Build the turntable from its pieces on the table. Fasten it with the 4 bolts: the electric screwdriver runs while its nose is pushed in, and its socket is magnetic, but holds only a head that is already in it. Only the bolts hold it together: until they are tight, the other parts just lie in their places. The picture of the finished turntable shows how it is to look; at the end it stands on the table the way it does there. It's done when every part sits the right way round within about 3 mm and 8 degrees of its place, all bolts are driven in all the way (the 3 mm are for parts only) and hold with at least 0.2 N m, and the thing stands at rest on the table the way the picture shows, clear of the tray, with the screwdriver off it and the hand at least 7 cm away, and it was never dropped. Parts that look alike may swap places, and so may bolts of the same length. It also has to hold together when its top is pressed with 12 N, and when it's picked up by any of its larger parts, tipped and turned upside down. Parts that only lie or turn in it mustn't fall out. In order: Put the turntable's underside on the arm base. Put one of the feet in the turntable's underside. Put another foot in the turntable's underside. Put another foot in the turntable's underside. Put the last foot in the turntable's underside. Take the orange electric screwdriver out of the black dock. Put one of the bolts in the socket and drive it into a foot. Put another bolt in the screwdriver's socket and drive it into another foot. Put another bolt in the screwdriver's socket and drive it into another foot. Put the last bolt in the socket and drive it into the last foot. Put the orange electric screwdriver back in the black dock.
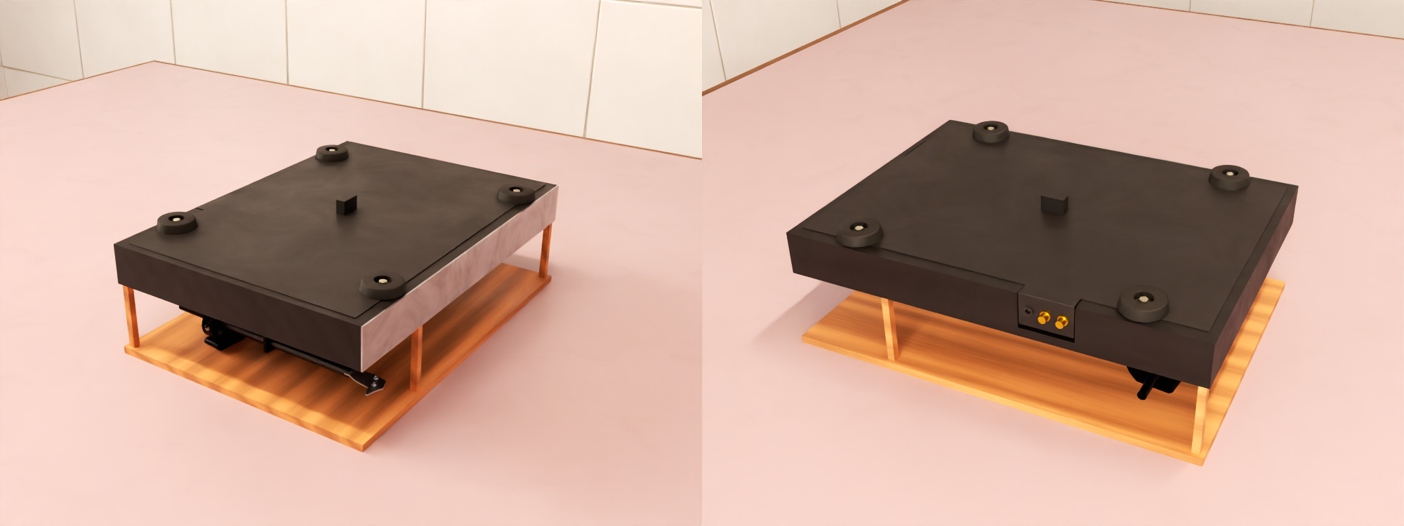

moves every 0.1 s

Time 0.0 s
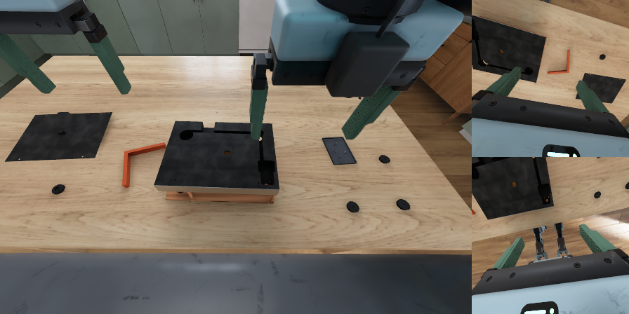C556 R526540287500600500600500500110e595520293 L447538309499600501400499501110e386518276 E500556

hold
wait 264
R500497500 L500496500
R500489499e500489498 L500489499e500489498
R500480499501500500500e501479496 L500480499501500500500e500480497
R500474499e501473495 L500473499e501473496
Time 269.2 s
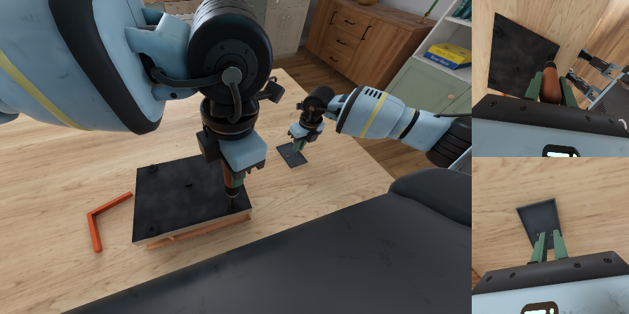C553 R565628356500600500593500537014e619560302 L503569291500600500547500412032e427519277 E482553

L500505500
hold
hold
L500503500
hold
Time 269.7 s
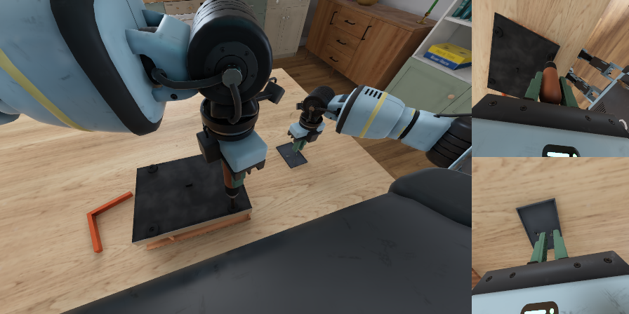C553 R565628356500600500593500537014e619560302 L503569291500600500547500412032e427519277 E482553

L500504500
hold
hold
L500504500
hold
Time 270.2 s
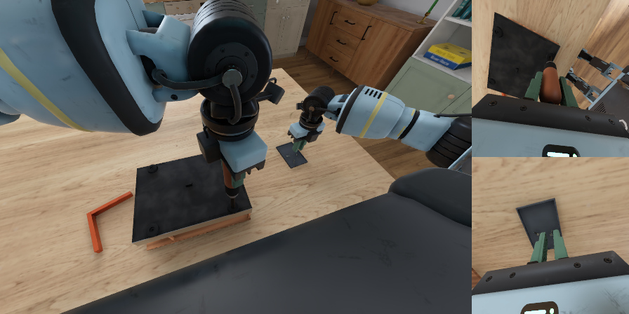C553 R565628356500600500593500537014e619560302 L503569291500600500547500412032e427519277 E482553

L500505500
hold
hold
hold
hold
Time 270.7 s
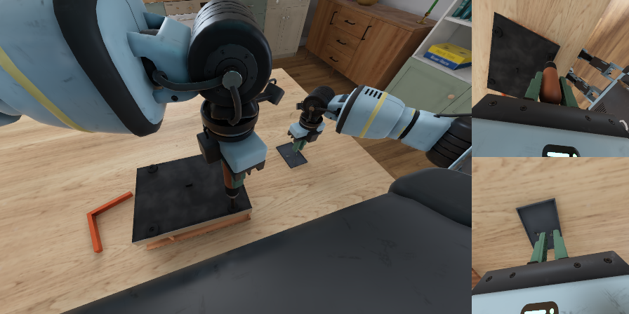C553 R565628356500600500593500537014e619560302 L503570291500600500547500412032e427519277 E482553

hold
hold
L500504500
hold
hold
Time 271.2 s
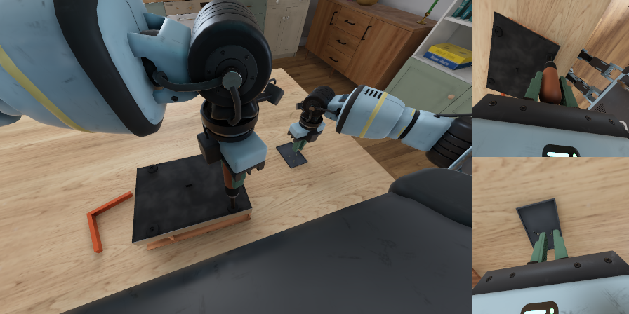C553 R565628356500600500593500537014e619560302 L503570291500600500548500412032e427519277 E482553

L500504500
hold
hold
L500504500
hold
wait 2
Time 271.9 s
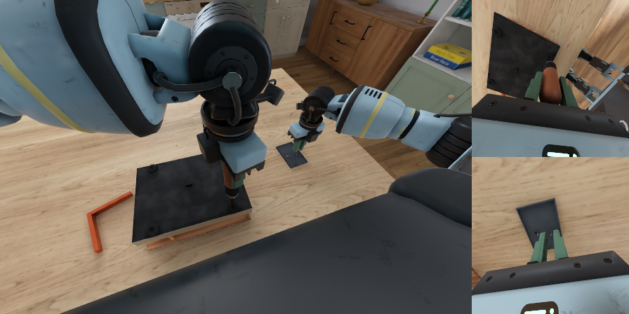C553 R565628356500600500593500537014e619560302 L503570291500600500547500412032e427519277 E482553

Le502535507
hold
hold
hold
hold
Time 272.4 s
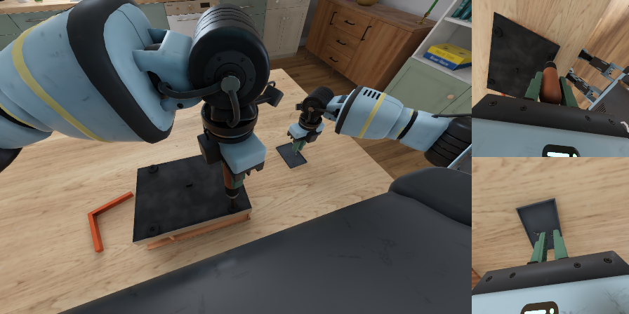C553 R565629356500600500593500537014e618561302 L503571292500600500547500412032e428528279 E482553

L500502500
L500498500
L500493500
L500486500
L496478499501500499500e494478494
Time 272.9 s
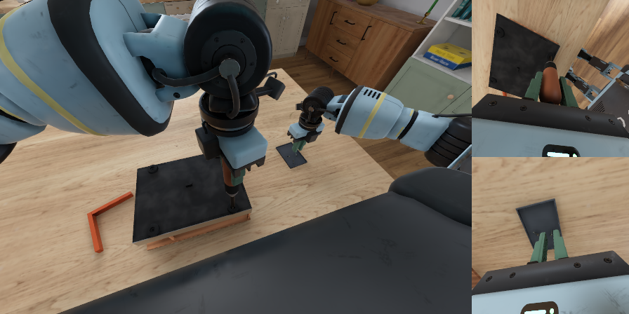C553 R565629356500600500593500537014e618561302 L503567292500600500547500412032e428527279 E482553

Re501502500 L482474497502500495500e474477488
L468475496503500490500
L459482495503500487500
L456481496505500487500
L455485496504500487500
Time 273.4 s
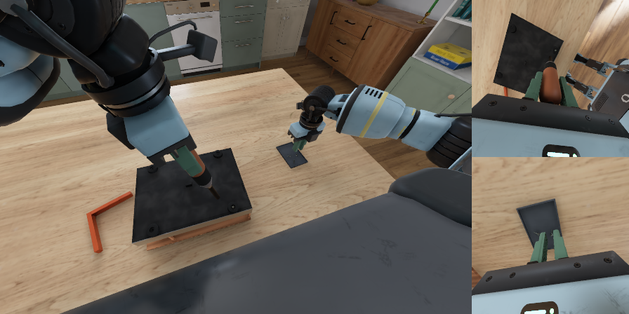C553 R565627356500600500593500537014e619560301 L484555289520598507547497412032e405523268 E482553

L456483496504500487500
L456483496504500487500
L459484497504500488500e459514458
Re500500500 L467488498503500490500
L477492499502500493500e481507476
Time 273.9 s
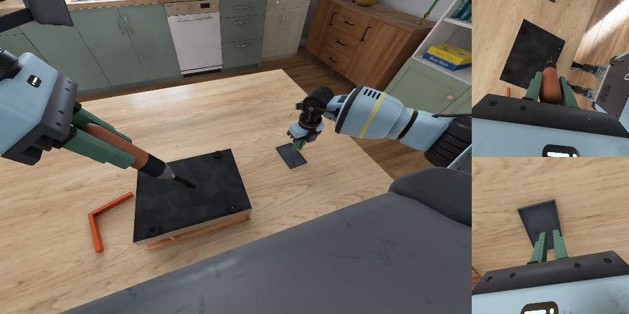C553 R565628356500600500593500537014e619560302 L463548288541590513546492412032e382532248 E482553

L489498499
hold
hold
L500500501
hold
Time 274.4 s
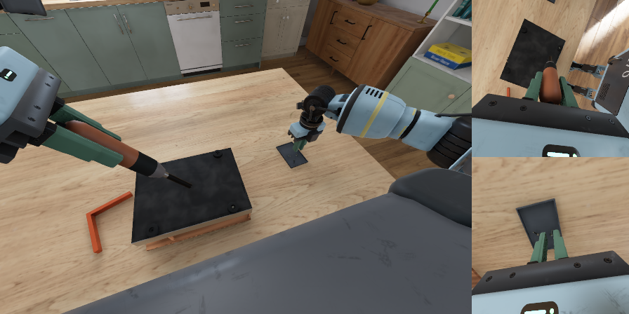C553 R565627356500600500593500537014e619560301 L462546288542590514546492411032e380532245 E482553

hold
hold
hold
L500499500501500499500
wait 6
L500499499500500500500
hold
L500499500
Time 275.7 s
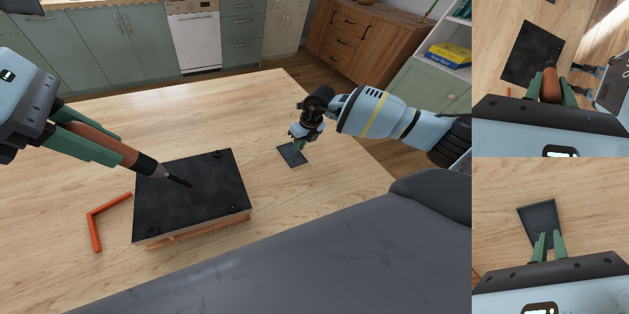C553 R565627356500600500593500537014e619560301 L462546288542590514546493411032e379532245 E482553

hold
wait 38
R500502500
R500507500
R500511500
R500511500
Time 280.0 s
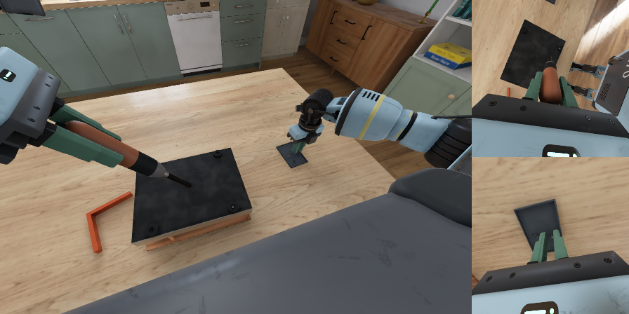C553 R565630356500600500593500537014e618561301 L462546288542590514546493411032e379532245 E482553

R501509499
R501506499
R500503500
hold
R500501500
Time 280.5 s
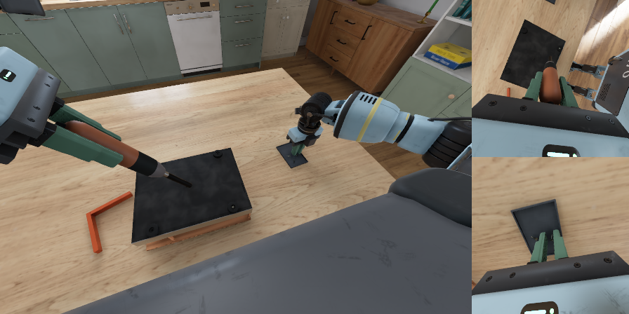C553 R565633355500600500593500537014e618562301 L462546288542590514546493411032e379532245 E482553

hold
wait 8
R500500501
hold
R500501501
R500502500
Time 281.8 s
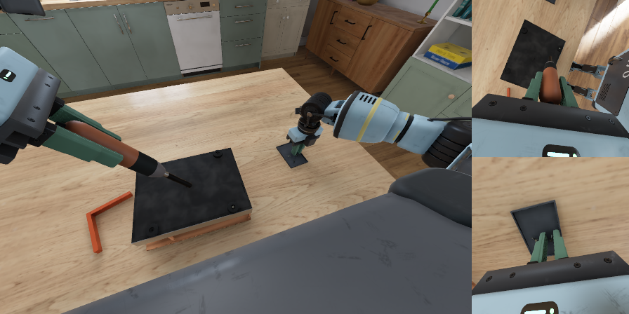C553 R565633356500600500593500537014e618562301 L462546288542590514546493411032e379532245 E482553

R500503500
R500503500
R500503500
R500504500
hold
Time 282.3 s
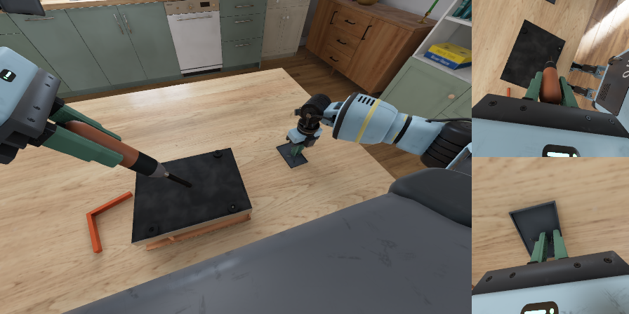C553 R565634356500600500593500537014e617563301 L462546288542590514546493411032e379532245 E482553

R500500500
hold
hold
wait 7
R500500500500500500486
hold
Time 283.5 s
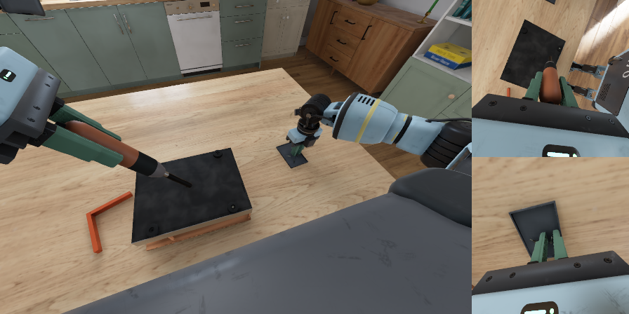C553 R565634356500600500593500537005e617563301 L462546288542590514546493411032e379532245 E482553

hold
hold
hold
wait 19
R500497500
R500490500
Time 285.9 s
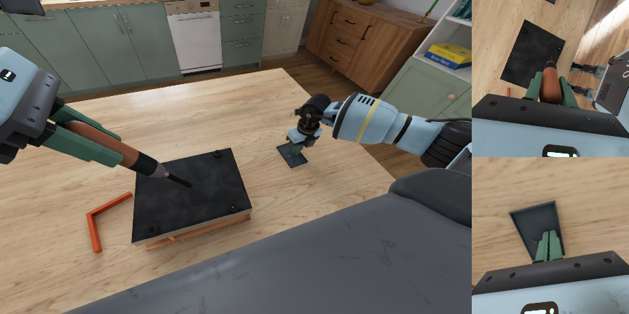C553 R565634356500600500593500537002e617563301 L462546288542590514546493411032e379532245 E482553

R497482497499502501500
R489474490498507503500
R479472482496513506500
R468475475494520510500
R460480470493524512500
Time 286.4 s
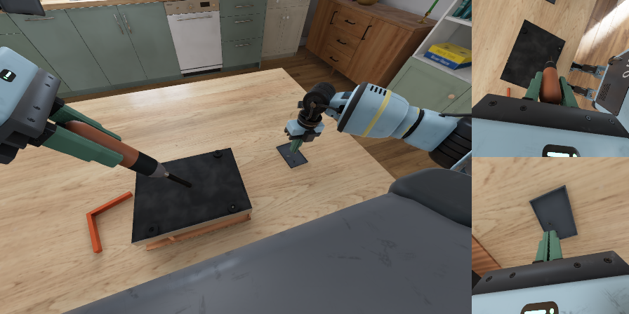C553 R557622349490599496598510519002e620560301 L462546288542590514546493411032e379532245 E482553

R458482468492525512500
R458482469490525512500
R458481470488524512500
R457481470487524511500
R456480469487524510500e496502503
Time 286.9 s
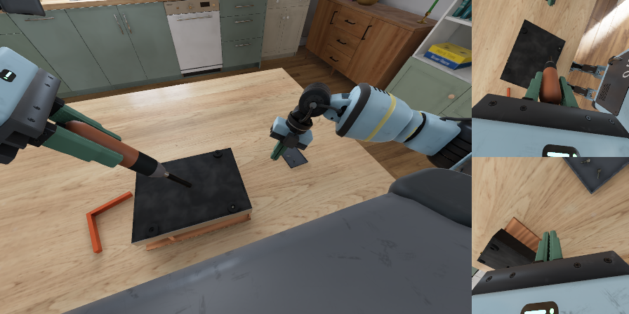C553 R534611333466593488591529470002e619562300 L462546288542590514546493411032e379532245 E482553

R457479468486523510500
R459479468484522510500
R459480468483522510500
R458479468482521509500
R459478467481520509500
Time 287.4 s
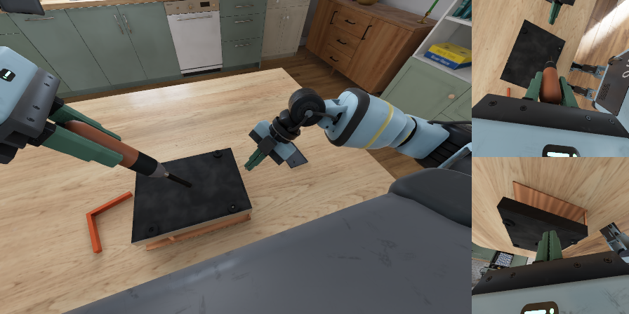C553 R511600315444581481564527428002e615565302 L462546288542590514546493411032e379532245 E482553

R460478467480520508500
R461478467479519508500
R461479468479518508500e483510506
R464486473483515507500
R471498482490508504500
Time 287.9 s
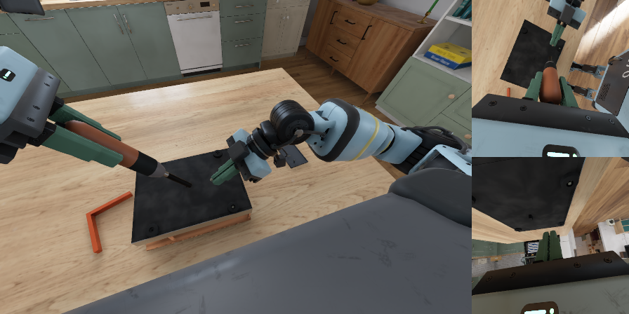C553 R490590299427564476534504406002e606571306 L462546288542590514546493411032e379532245 E482553

R480505490495503502500
R491505496
hold
hold
hold
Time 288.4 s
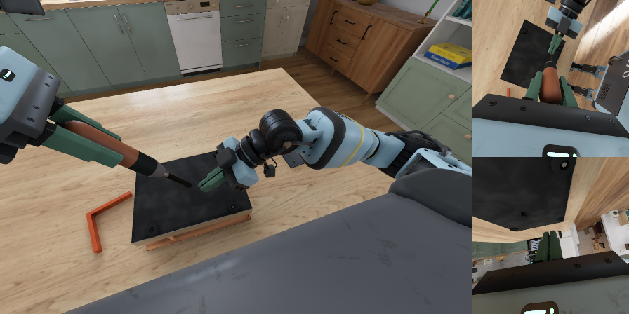C553 R485591296425561476531500405002e602574306 L462546288542590514546493411032e379532245 E482553

hold
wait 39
L502501501
L506504502
L508506503
L508506503
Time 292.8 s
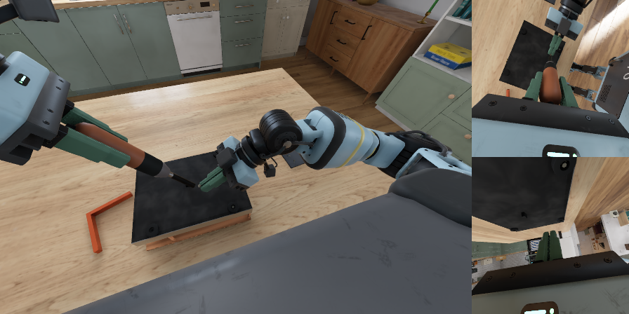C553 R485591296425561476531500405002e602574306 L464548288542590514546493411032e380533246 E482553

L506504502
R500499500 L503501501
hold
hold
L500499500
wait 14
L501499501
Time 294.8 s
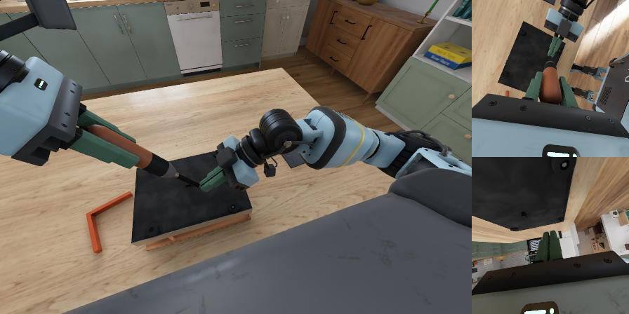C553 R485591296425561476531500405002e602574306 L465549289542590514546493411032e381533248 E482553

hold
hold
hold
L500499500
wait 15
L501500500
L501501500
L501502499
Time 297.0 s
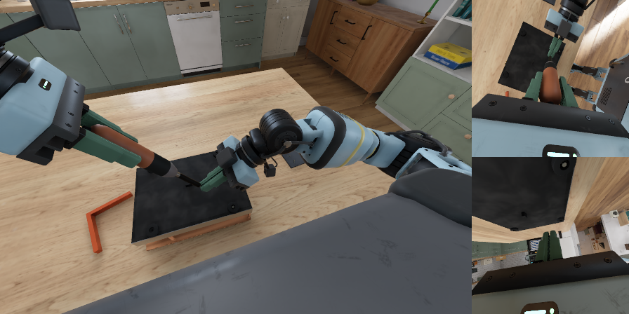C553 R485591296425562476531500405002e602574306 L466549289542590514546493411032e382533248 E482553

L501502500
L502502500
L502503501
L502503500
L502504500
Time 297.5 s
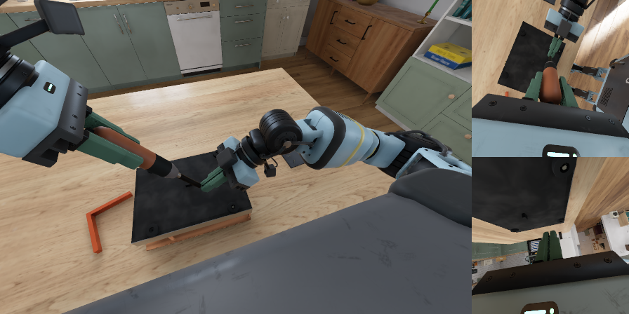C553 R485592296426562476531500405002e602574306 L466550289542590514546493411032e382534248 E482553

L502504500
L502504501
hold
hold
hold
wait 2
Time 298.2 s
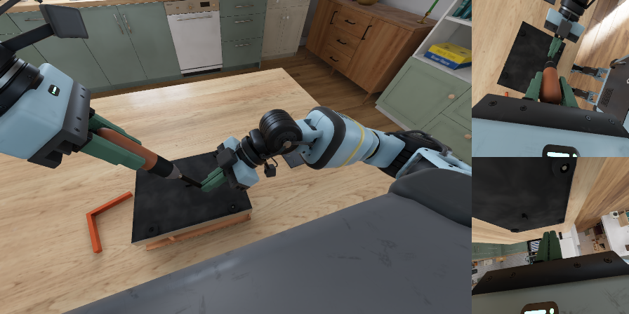C553 R485592296426562476531500405001e602574306 L467551290542590514546493411032e382534248 E482553

L501502500500499499500
L501501500498496499500
L501500500496493499500
L501500500496491498500
L500500500496492498500
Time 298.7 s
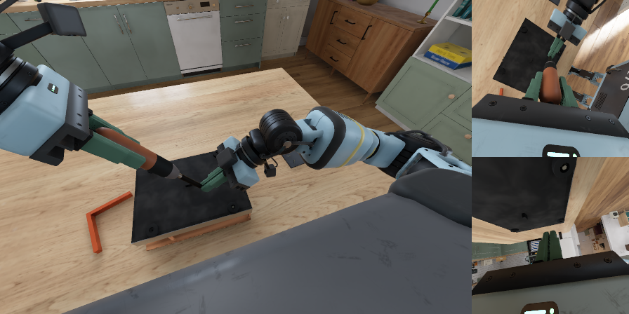C553 R485591296426562476531500405002e602574306 L466551290542590514555488417032e382533248 E482553

L500500500497493499500
L500500500498494499500
L500500500
L500499500
hold
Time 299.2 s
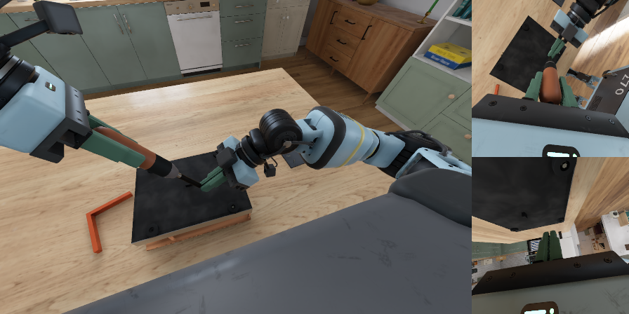C553 R485591296425562476531500405002e602574306 L466550290542590514560485421032e381533248 E482553

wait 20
R500500499500500500514
R500500499500500500512
R500500500
hold
L500499500
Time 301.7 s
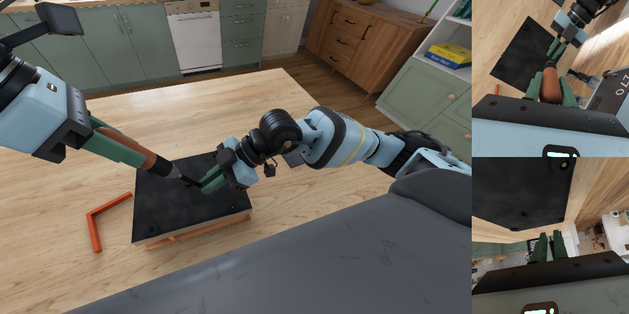C553 R485591296425562476531500405014e602574306 L466551290542590515560485421032e381533248 E482553

hold
hold
hold
hold
hold
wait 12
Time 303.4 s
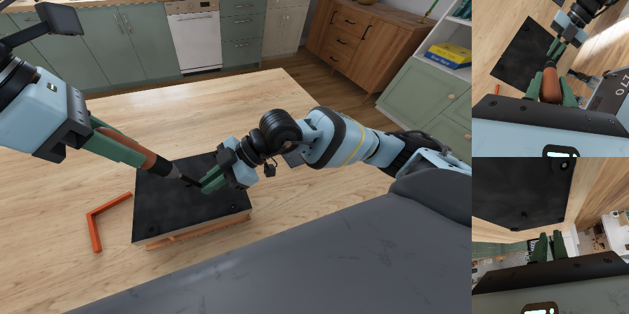C553 R485591296425562476531500405014e602574306 L466551290542590515560485421032e381533248 E482553

hold
hold
hold
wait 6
R504496501 L498494499
R509492504 L494489499499500500500
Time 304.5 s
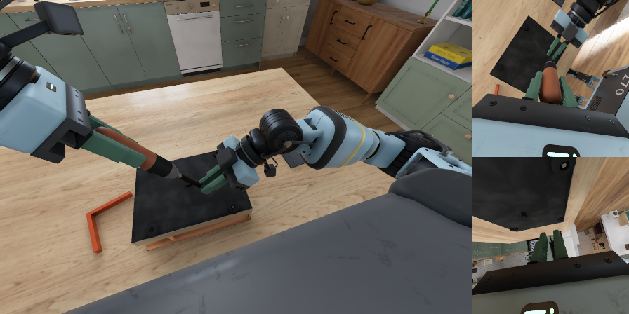C553 R486590296425562476531500405014e602574306 L466550289542590515560485421032e381533248 E482553

R520494510497503496500 L486490507499501503500
R530499516492507490500 L478497519499503508500
R538508522486512484500 L472505529498505512500
R541518525482516479500 L469510535497506514500
R542521527482518476500 L469513538497506515500e514492516
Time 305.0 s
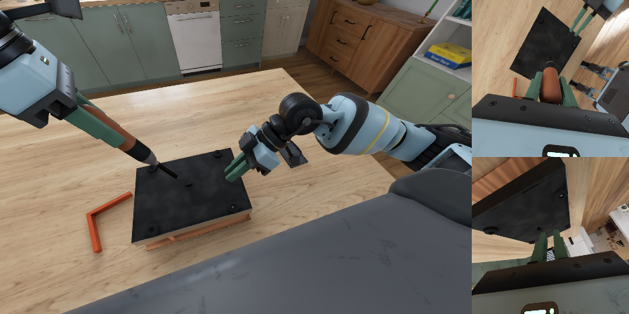C553 R502593306436572475512477403014e612567304 L454550301527596509556491418032e385530251 E482553

R543521527483519476500e510484499 L470514538497506516500e516487516
R544521527484520475500 L471513538497506516500e517479514
R543520529486520475500 L471510537497507515500e518474512
R543524527487521475500 L477516528497505511500
R543522528489522475500 L487515516500503506500
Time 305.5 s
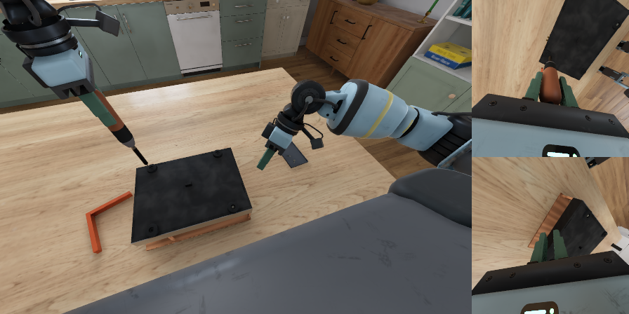C553 R525604321462588471462457418014e616560303 L439557319502600501548500412032e393522259 E482553

R544524525490523474500 L494515506
R543520526492523474500 L498504501500500501500
R544520527494523474500
R545521528495523474500
R544520527497523474500
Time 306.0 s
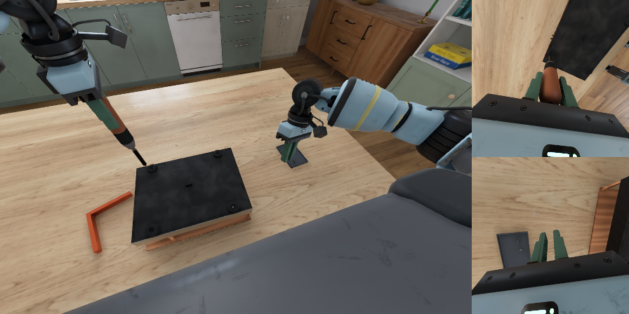C553 R550615335493594466415476452014e614559305 L437561321499600501547501412032e394523259 E482553

R541520525498522475500
R529521518499515482500
R514522510500507490500
R505516504
R501507501501500499500
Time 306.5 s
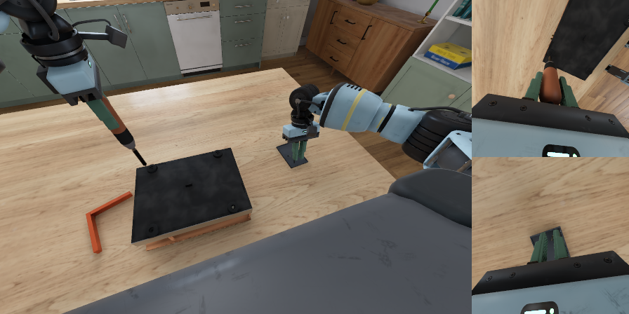C553 R563625343510593463403500474014e609561307 L438561321499600501547501412032e394523259 E482553

hold
R500500500500500500500
hold
hold
hold
hold
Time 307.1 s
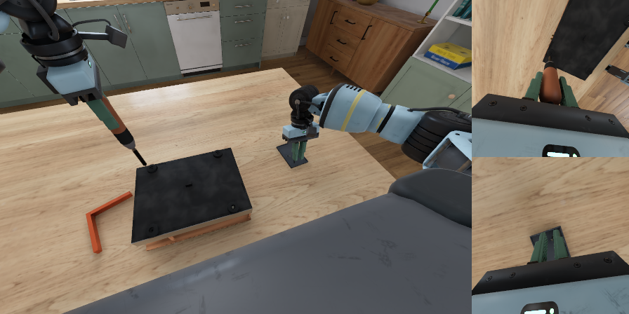C553 R563626343510593464403501474014e609561307 L438561321499600501547501412032e394523259 E482553

hold
hold
hold
hold
hold
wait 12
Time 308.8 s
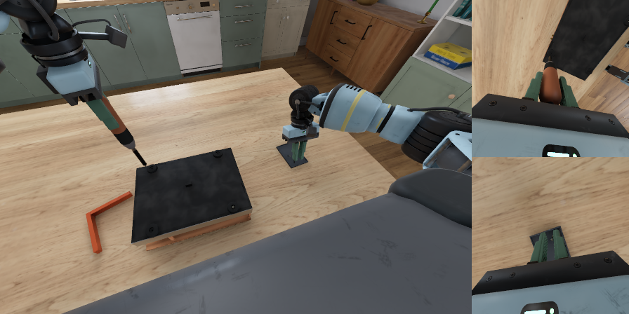C553 R563626343510593464403501474014e609561307 L438561321499600501547501412032e394523259 E482553

hold
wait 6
L501501501
L505507502
L507511502
L505508502
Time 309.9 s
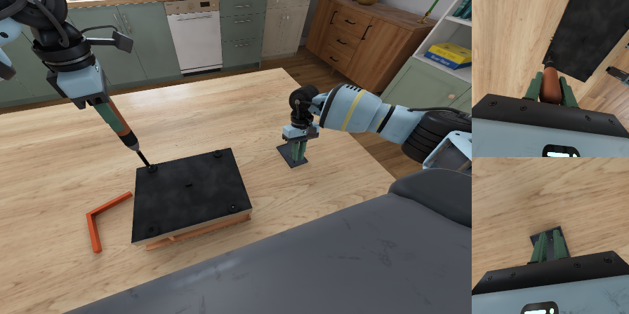C553 R563626343510593464403501474014e609561307 L439564322499600501547501412032e394524260 E482553

hold
L501500500
hold
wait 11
L499500500
hold
